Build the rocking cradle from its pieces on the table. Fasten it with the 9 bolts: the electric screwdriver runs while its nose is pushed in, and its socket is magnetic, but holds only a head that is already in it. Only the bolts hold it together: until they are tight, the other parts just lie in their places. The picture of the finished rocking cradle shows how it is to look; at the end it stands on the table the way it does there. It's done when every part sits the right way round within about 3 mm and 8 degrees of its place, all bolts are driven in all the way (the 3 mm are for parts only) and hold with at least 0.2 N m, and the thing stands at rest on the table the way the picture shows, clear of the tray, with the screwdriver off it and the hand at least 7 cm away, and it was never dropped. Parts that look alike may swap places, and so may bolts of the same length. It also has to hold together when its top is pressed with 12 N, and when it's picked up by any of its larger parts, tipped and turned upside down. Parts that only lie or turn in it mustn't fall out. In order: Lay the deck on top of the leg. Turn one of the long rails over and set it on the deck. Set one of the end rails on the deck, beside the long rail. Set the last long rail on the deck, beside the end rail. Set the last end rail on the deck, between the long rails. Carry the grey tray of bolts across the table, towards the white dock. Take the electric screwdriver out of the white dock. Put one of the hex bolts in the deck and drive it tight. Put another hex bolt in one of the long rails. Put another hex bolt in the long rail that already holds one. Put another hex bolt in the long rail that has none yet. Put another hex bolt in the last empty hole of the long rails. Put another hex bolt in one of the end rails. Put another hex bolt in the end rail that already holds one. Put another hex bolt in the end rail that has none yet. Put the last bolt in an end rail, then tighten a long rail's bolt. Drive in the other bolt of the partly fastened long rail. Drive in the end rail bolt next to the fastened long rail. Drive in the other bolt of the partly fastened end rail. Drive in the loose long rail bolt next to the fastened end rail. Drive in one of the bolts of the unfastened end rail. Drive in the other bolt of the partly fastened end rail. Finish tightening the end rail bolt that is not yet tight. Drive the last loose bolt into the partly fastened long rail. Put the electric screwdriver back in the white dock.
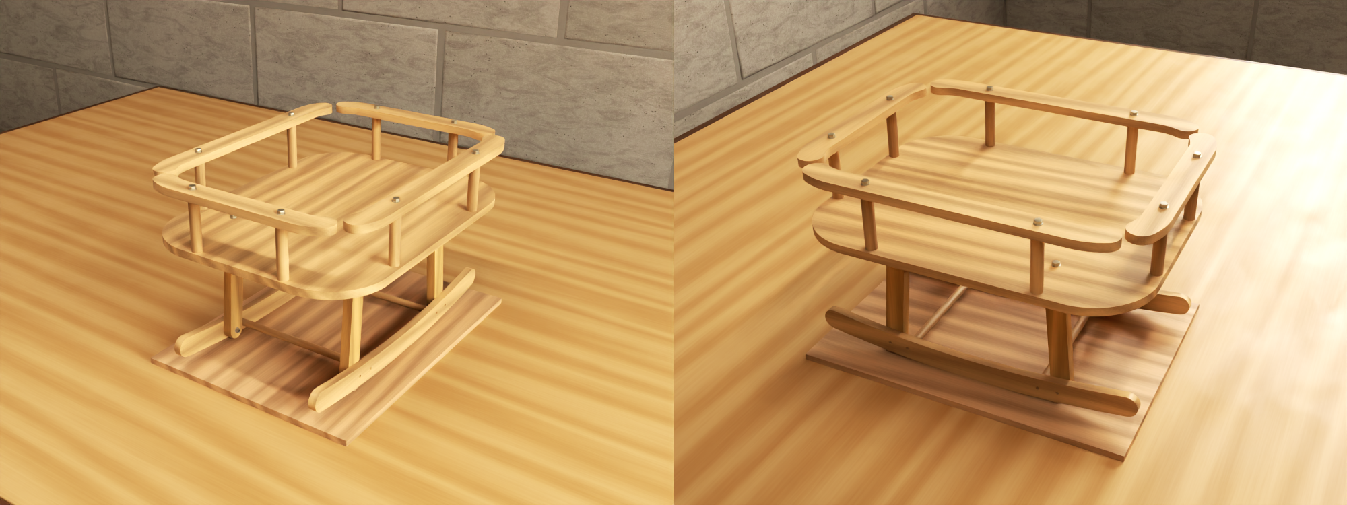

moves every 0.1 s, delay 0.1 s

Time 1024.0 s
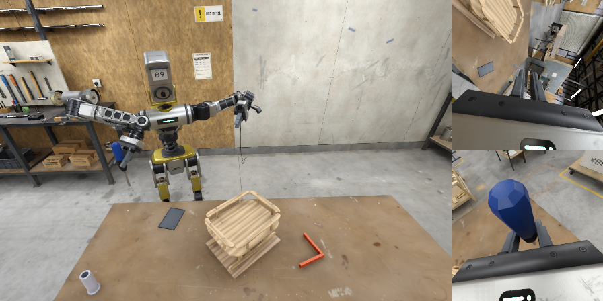C531 R386628440463561430412500547032e337576478 L514614510468542415485409461013e518614624

B500500582
R499499500500500500500 L499500499 B500500581
R498499500 B500500580
R497499500 L499500498 B500500578
R497499500500501500500 L500500497 B500500576
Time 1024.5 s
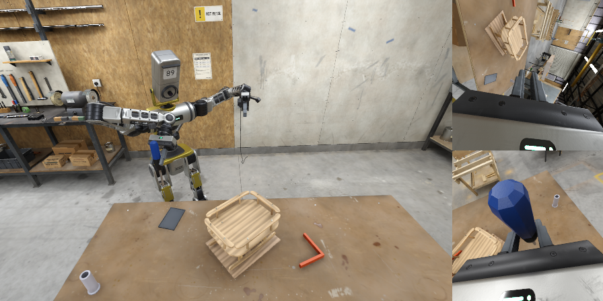C531 R427627441487561421401500516032e368576461 L526614547497542409498409458013e494614656

R496499500 L500500496500501500500 B500500573
R495500499500501500500 L500500496 B500500570
R494499498 L499500495500501500500 B500500567
R494499497500502500500 L500500494500502500500 B500500563
R493499497 L501500493 B500500559
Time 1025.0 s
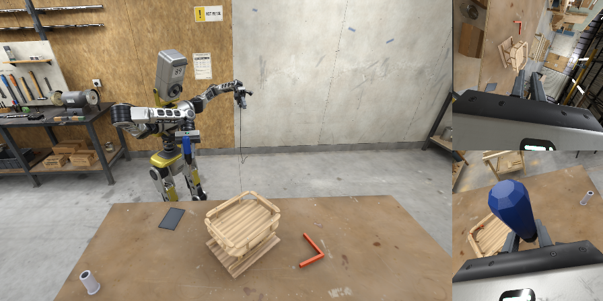C531 R459627452508561421401500490032e397576455 L527614579521542412509409459013e469614677

R493499497500502500500 L501500493500502500500 B500500555
R492499496 L501499492500502500500 B500500550
R492500495500502500500 L502500492500502500500 B500500545
R492500494500503500500 L502500491500502500500 B500500539
R492499495e493498499 L502500490500502500500 B500500534
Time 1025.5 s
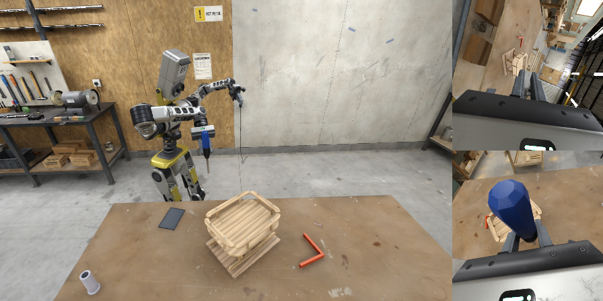C531 R478627463521561424404500473032e417577454 L524614600535542416516409461013e450614687

R491498494499502500500 L503500491500502500500 B500500529
R491498494500503499500 L503500491500502500500 B500500524
R492499494500503500500 L504500490500502500500 B500500518
R491499493500502500500 L504500489500503500500 B500500511
R491500492500502500500 L503500490500503500500 B500500505
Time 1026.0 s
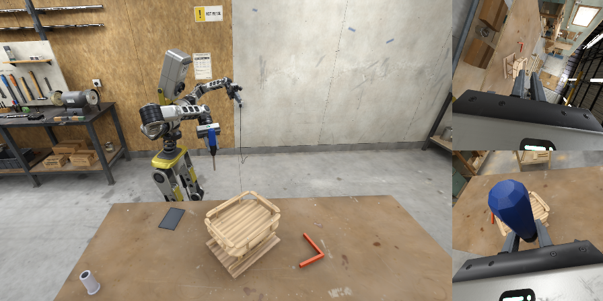C531 R484627467525561425405500468032e426577454 L522614607540542419519409462013e443614691

R491500493500503500500 L503499490500503500500
R492499495 L503500491
R495499497500501500500 L502500495500501500500
L500500498
R499499500
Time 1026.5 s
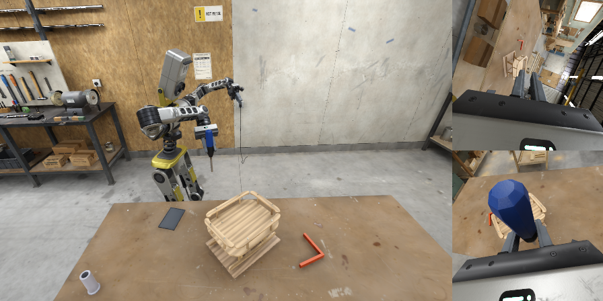C531 R480627465523561424404500471032e423578452 L523614603537542417517409461013e448615690

hold
R499499500 L500500500
hold
R500499500
L500500500
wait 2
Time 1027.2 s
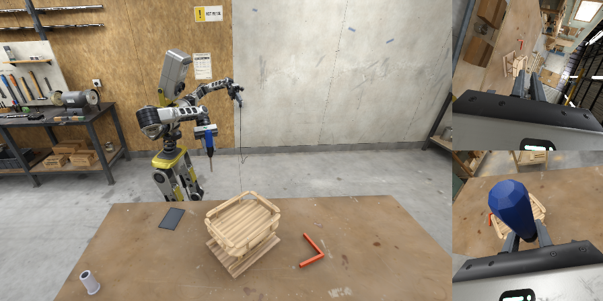C531 R480627464523561424404500471032e423578452 L523614603537542417517409461013e448615690

R499499501
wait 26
R500500498
R501502493
R503506486
R504510478
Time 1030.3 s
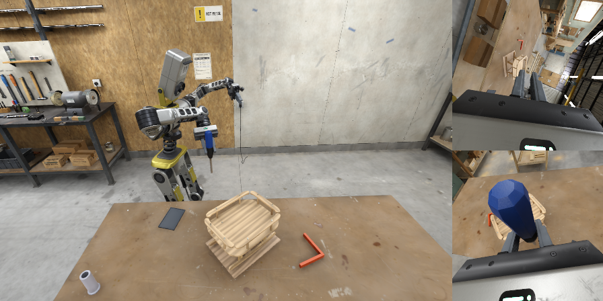C531 R480628462523561424404500471032e422579451 L523614603537542417517409462013e448615690

R505514470500501500500
R506516465
R506517462
R508517461499501500500
R508518463e491523489
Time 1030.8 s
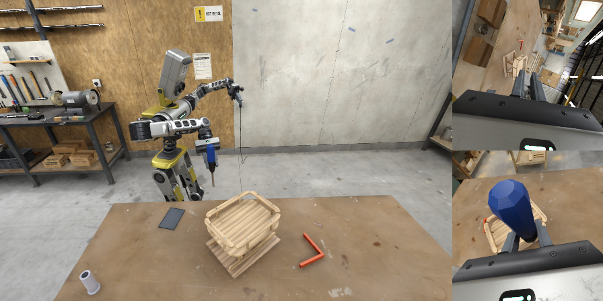C531 R483637444522561424404500472032e415589444 L523614603537542417517409462013e448615690

R507517468e492526489
R505517475
R504516484e498515496
R502514493
R500510498e500510498
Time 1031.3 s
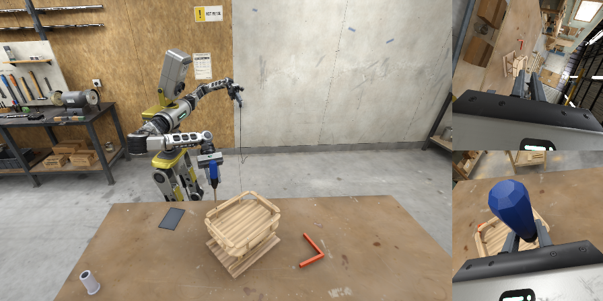C531 R486647430521561423404499473032e411600439 L523614603537542417517409461013e448615690

R500505499
R499501500500501500500
hold
R500499501
hold
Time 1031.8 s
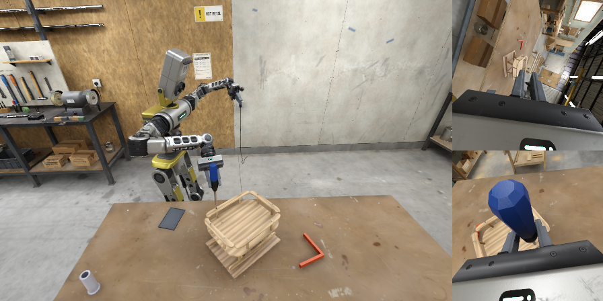C531 R486650429521560423404500473032e411602439 L523614603537542417517409461013e448615690

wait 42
R500500500
R500502499
R499504499
R499505499
R500504500
R501504500
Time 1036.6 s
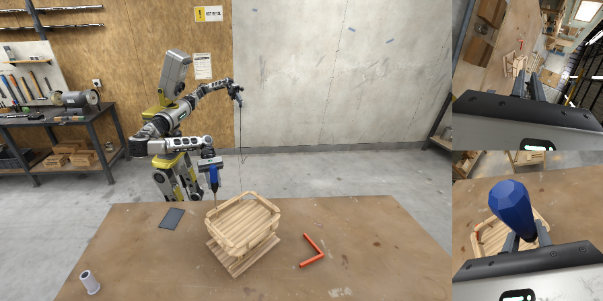C531 R486652429521560423404500473032e412603439 L523614603537542417517409461013e448615690

R500503500
hold
R499500500
hold
hold
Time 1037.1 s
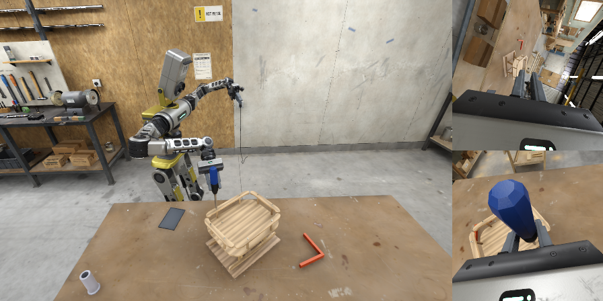C531 R486653428521560423404500473032e412603439 L523614603537542417517409461013e448615690

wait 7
R500499501
hold
R499500501
hold
R500500500
R500500500
R500500500
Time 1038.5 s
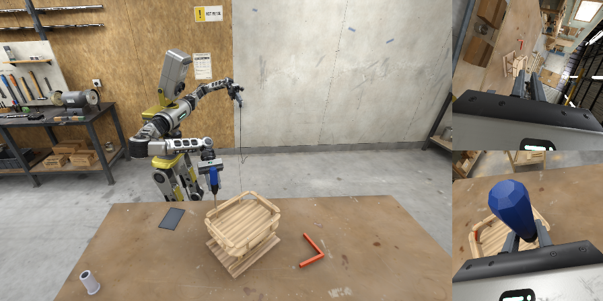C531 R486654428521560423404500473032e412604439 L523614603537542417517409461013e448615690

R500500500
R500500500
hold
R500499501
R499499502
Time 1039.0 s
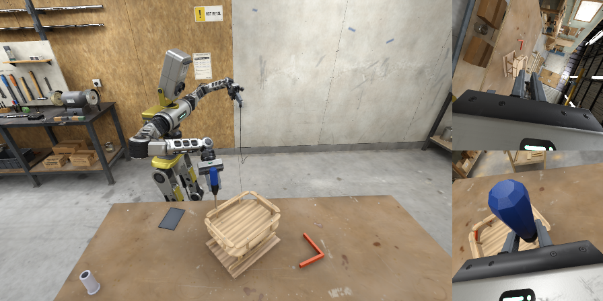C531 R486654428521561423404500473032e412604439 L523614603537542417517409461013e448615690

hold
R500499502
hold
hold
R500499501
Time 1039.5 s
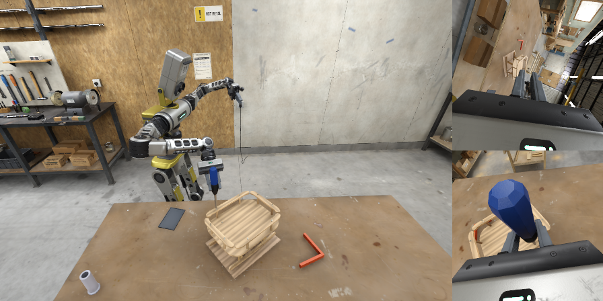C531 R486654429521560423404500473032e412604439 L523614603537542417517409461013e448615690

hold
hold
hold
hold
hold
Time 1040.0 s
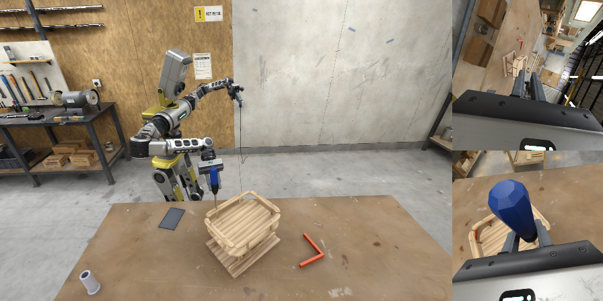C531 R486654429521560423404500473032e412604439 L523614603537542417517409461013e448615690

hold
hold
hold
R500500501
R500501501
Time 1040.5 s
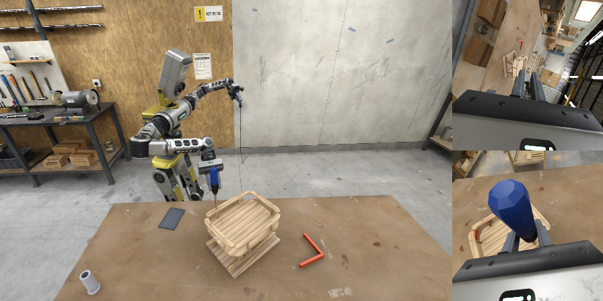C531 R486654429521560423404500473032e412604439 L523614603537542417517409461013e448615690

R500502501
R500503500
R500504500
hold
R499503500
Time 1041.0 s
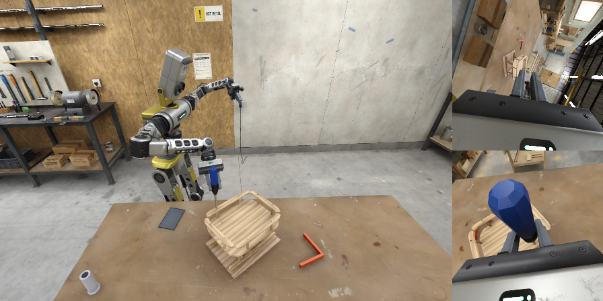C531 R486655429521560423404500473032e413604439 L523614603537542417517409462013e448615690

hold
R499504499
R500505499
R500506499
R500506499
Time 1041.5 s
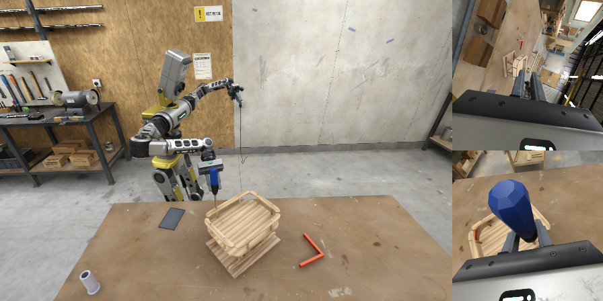C531 R486655429521560423404500473032e413604439 L523614603537542417517409462013e448615690

hold
hold
hold
hold
hold
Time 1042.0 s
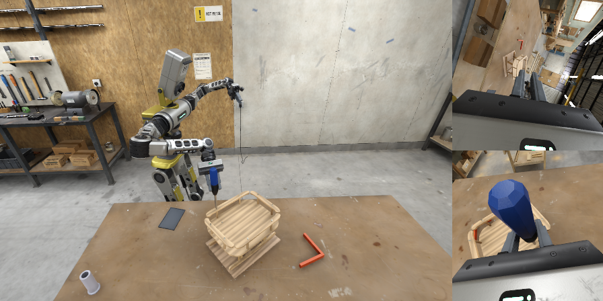C531 R486655429521560423404500473032e413604439 L523614603537542417517409462013e448615690

hold
hold
hold
hold
hold
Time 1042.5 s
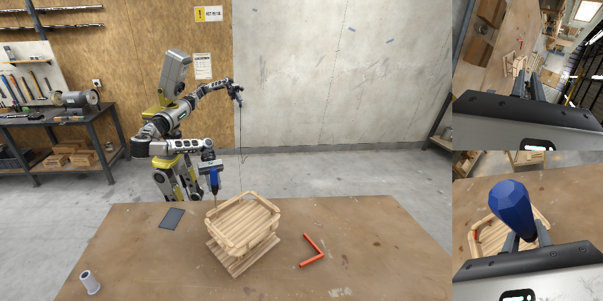C531 R486655429521560423404500473032e413604439 L523614603537542417517409462013e448615690

hold
hold
hold
hold
hold
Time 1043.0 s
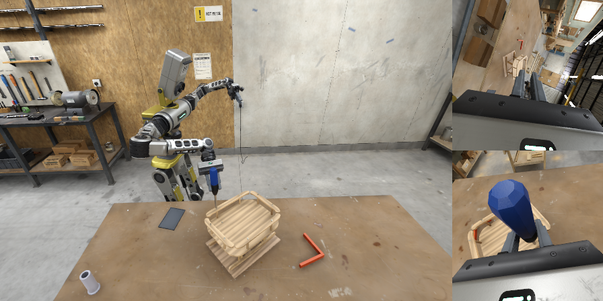C531 R486655429521560423404500473032e413604439 L523614603537542417517409462013e448615690

hold
hold
hold
hold
R500504499
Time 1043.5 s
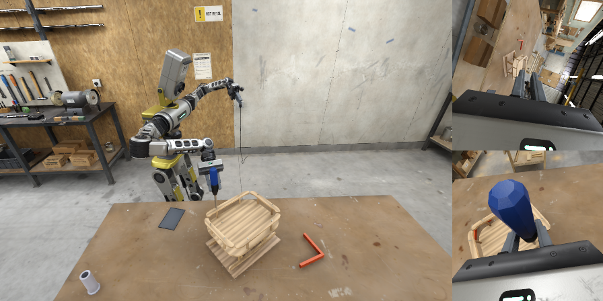C531 R486655429521560423404500473032e413604439 L523614603537542417517409462013e448615690

R500503499
R500502498
R500501498
R500500499
R499500499
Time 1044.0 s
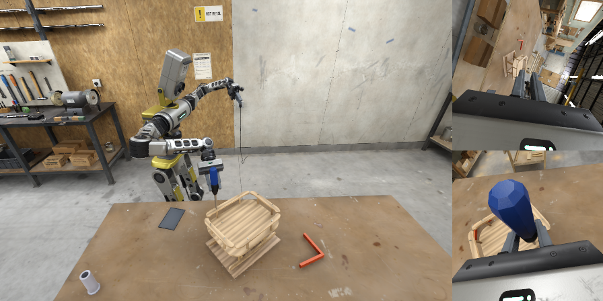C531 R486655429521560423404500473032e412604439 L523614603537542417517409462013e448615690

R500499499
R500499498 L500500500
R500500499
R500501500
R500502500
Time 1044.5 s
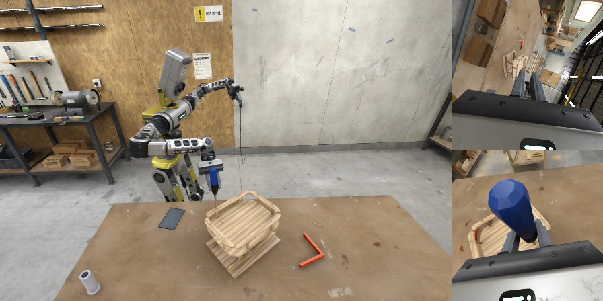C531 R486654429521560423404500473032e412604439 L523614603537542417517409462013e448615690

R500503500
R500504499
hold
R500504499
hold
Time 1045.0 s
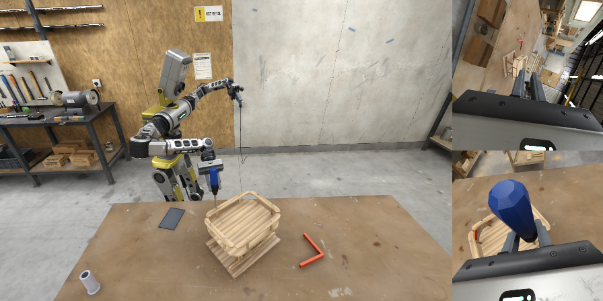C531 R486655429521560423404500473032e412604439 L523614603537542417517409462013e448615690

R500504500
R501505500
hold
R500505499
R500505499
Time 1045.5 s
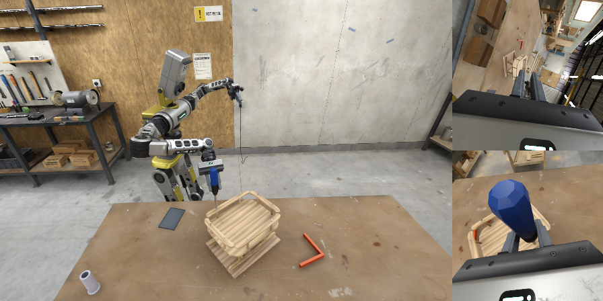C531 R486655429521560423404499473032e413604439 L523614603537542417517409462013e448615690

hold
R500505499
hold
hold
hold
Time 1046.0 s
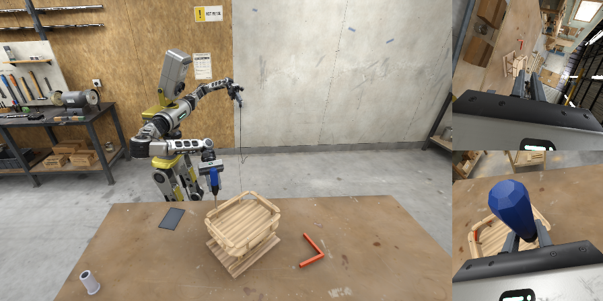C531 R486655429521560423404500473032e413604439 L523614603537542417517409462013e448615690

R500505499
hold
hold
hold
hold
